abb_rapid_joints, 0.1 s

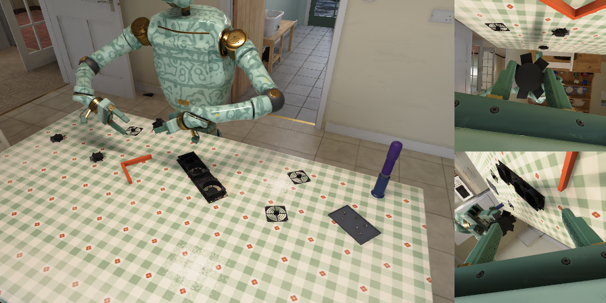R joints 57 47 -62 98 132 -65 55, 470 -91 157, -5 85 -52, -21 -52 -83, 88. L joints 59 50 -67 107 130 -55 -56, 439 74 170, -4 -87 -49, 98 -12 13, 41. Torso joints 306. Base. Camera 1301 755 821, -74 -34 -58, -42 91 1
T_ROB_R: MoveAbsJ [57.4,46.8,-62.3,98.0,131.9,-65.2,55.3], vmax, fine, tool0;
T_ROB_R: g_MoveTo 88.4;
T_ROB_L: MoveAbsJ [58.8,50.4,-67.1,106.9,129.7,-55.4,-56.4], vmax, fine, tool0;
T_ROB_L: g_MoveTo 40.7;
Set_torso [305.8];
Set_base [0.0,0.0,0.0];

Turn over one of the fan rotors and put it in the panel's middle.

T_ROB_R: MoveAbsJ [65.5,45.8,-68.7,94.9,124.5,-73.6,63.1], vmax, fine, tool0;
T_ROB_L: MoveAbsJ [61.9,50.8,-68.3,106.7,126.4,-62.9,-60.0], vmax, fine, tool0;
T_ROB_L: g_MoveTo 35.4;
Set_base [0.1,-0.1,0.0];
